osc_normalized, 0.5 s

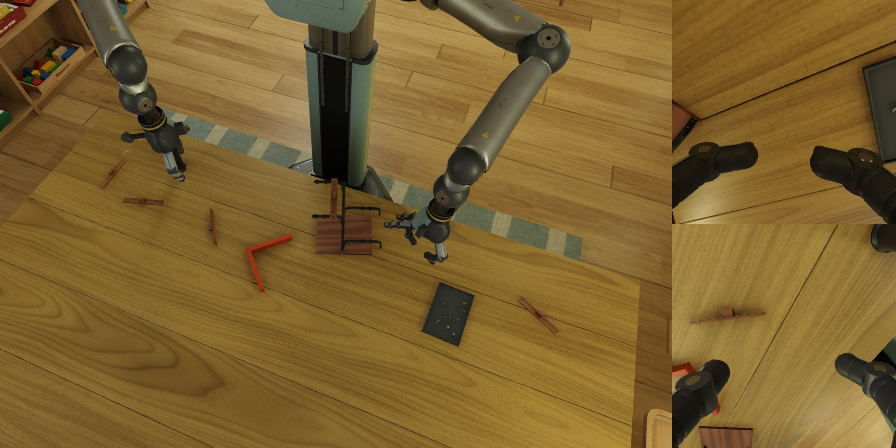R 520 -205 200, -8 8 -99, -86 -52 3, 71, tips 0 -47 145, 23 102 130, 0 42 145, -23 102 129. L 489 446 103, 14 -11 -98, 50 87 -3, 31, tips 0 25 129, 23 -103 129, 0 -24 131, -23 -102 129. Base. Camera 1106 456 1143, -50 -19 -85, -36 93 0

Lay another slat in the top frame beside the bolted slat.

[0.231, 0.313, -0.537, 0.059, 0.027, 0.039, 0.24, 0.000, 0.074, -0.089, 0.000, 0.000, 0.000, 0.000, -0.055, -0.076, 0.000, 0.000, 0.000, 0.000, 0.002, -0.001, 0.000, 0.000, 0.000, 0.50, 0.000, 0.000, 0.000, 0.000, 0.000, 0.000, 0.000, 0.000, 0.000, 0.000, 0.000, 0.000, 0.000, 0.000, 0.000]
